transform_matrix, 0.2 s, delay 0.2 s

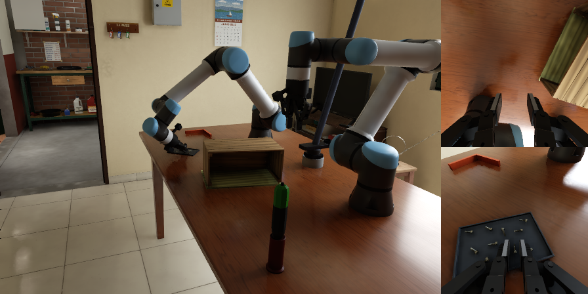R 557 -347 31, -65 -47 -60, -58 81 0, 15. L 330 281 302, -1 0 -100, 15 -99 0, 39. Camera 963 1176 561, -36 -88 -31, -93 37 2
right matrix: -0.484 -0.581 -0.655 0.557 -0.348 0.814 -0.465 -0.347 0.803 0.003 -0.595 0.031; gripper: 0.015
left matrix: 0.989 0.146 -0.008 0.330 0.146 -0.989 -0.001 0.281 -0.008 0.000 -1.000 0.302; gripper: 0.039

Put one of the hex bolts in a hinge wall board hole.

right matrix: -0.484 -0.581 -0.655 0.557 -0.348 0.814 -0.465 -0.347 0.803 0.003 -0.596 0.029
left matrix: 0.989 0.146 -0.008 0.330 0.146 -0.989 -0.001 0.281 -0.008 0.000 -1.000 0.301
